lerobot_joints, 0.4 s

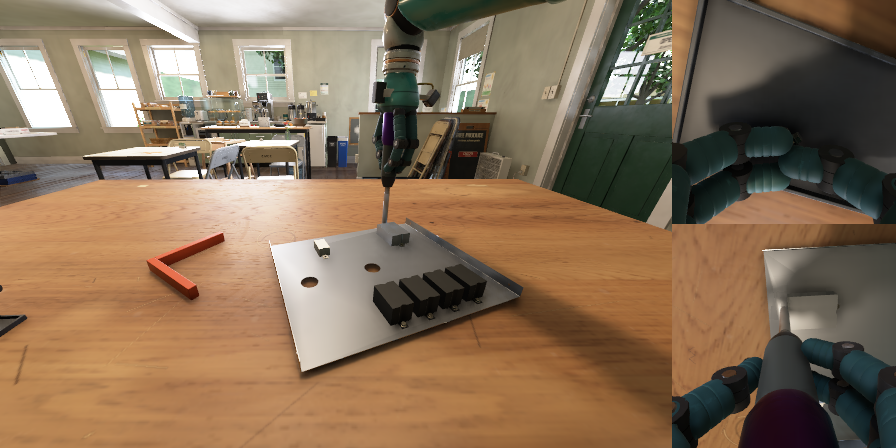R joints 107 26 -63 32 -97 94 7, 665 -102 154, -2 4 -100, -94 -35 0, 20, tips 0 -19 145, 12 19 147, -12 17 146. L joints 103 97 -119 107 -85 48 136, 396 456 5, -1 0 -100, -34 94 0, 0, tips 0 6 129, 12 -4 130, -12 -3 130. Torso joints 428. Base. Head 0 24. Camera 195 0 236, 91 0 -41, 0 -100 0
{"right_j1.pos": 107.2, "right_j2.pos": 25.9, "right_j3.pos": -63.4, "right_j4.pos": 31.7, "right_j5.pos": -96.6, "right_j6.pos": 93.7, "right_j7.pos": 7.4, "right_grip.pos": 16, "right_thumb_x.pos": 0.0, "right_thumb_y.pos": -18.9, "right_thumb_z.pos": 145.3, "right_index_x.pos": 11.5, "right_index_y.pos": 18.6, "right_index_z.pos": 146.7, "right_middle_x.pos": -11.5, "right_middle_y.pos": 16.9, "right_middle_z.pos": 146.4, "left_j1.pos": 103.2, "left_j2.pos": 96.6, "left_j3.pos": -118.9, "left_j4.pos": 106.9, "left_j5.pos": -85.5, "left_j6.pos": 48.4, "left_j7.pos": 136.4, "left_grip.pos": 0, "left_thumb_x.pos": 0.0, "left_thumb_y.pos": 5.8, "left_thumb_z.pos": 128.6, "left_index_x.pos": 11.5, "left_index_y.pos": -3.6, "left_index_z.pos": 129.9, "left_middle_x.pos": -11.5, "left_middle_y.pos": -3.1, "left_middle_z.pos": 130.0, "t1.pos": 427.6, "forward.pos": 0.0, "left.pos": 0.0, "turn_left.pos": 0.0, "pan.pos": 0.0, "tilt.pos": 24.1}

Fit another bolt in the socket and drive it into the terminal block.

{"right_j1.pos": 107.2, "right_j2.pos": 26.0, "right_j3.pos": -63.4, "right_j4.pos": 31.8, "right_j5.pos": -96.6, "right_j6.pos": 93.9, "right_j7.pos": 7.5, "right_grip.pos": 4, "right_thumb_x.pos": 0.0, "right_thumb_y.pos": 11.9, "right_thumb_z.pos": 128.5, "right_index_x.pos": 11.5, "right_index_y.pos": -8.2, "right_index_z.pos": 133.8, "right_middle_x.pos": -11.5, "right_middle_y.pos": -8.0, "right_middle_z.pos": 135.4, "left_j1.pos": 104.8, "left_j2.pos": 98.7, "left_j3.pos": -117.8, "left_j4.pos": 108.0, "left_j5.pos": -84.9, "left_j6.pos": 51.2, "left_j7.pos": 135.7, "left_grip.pos": 0, "left_thumb_x.pos": 0.0, "left_thumb_y.pos": 4.3, "left_thumb_z.pos": 127.7, "left_index_x.pos": 11.5, "left_index_y.pos": -1.9, "left_index_z.pos": 129.2, "left_middle_x.pos": -11.5, "left_middle_y.pos": -1.7, "left_middle_z.pos": 129.4, "t1.pos": 427.8, "forward.pos": 0.0, "left.pos": 0.0, "turn_left.pos": 0.0, "pan.pos": 0.0, "tilt.pos": 24.2}
